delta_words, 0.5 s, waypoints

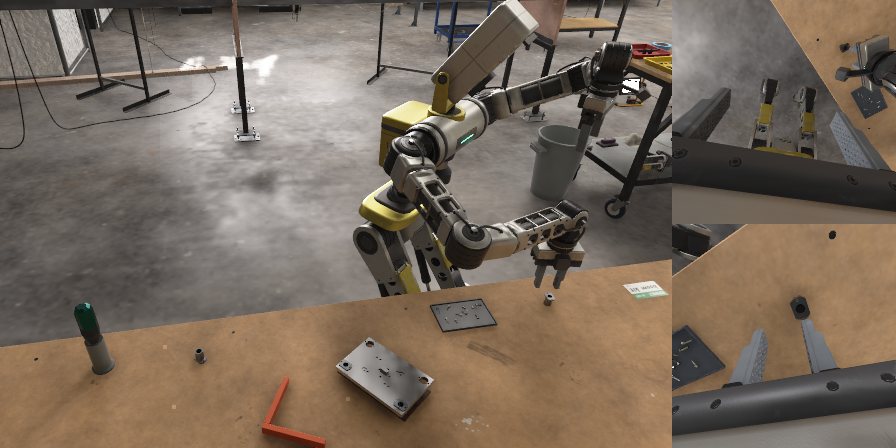R 566 845 981, 0 100 0, 100 0 -5, 38. L 653 525 1170, 1 100 0, -63 0 -78, 110. Base. Camera 925, 1 57 82, 100 -2 0

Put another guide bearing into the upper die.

R right 26 up 5 away 4 ccw 9 close 2 L right 0 B500500500
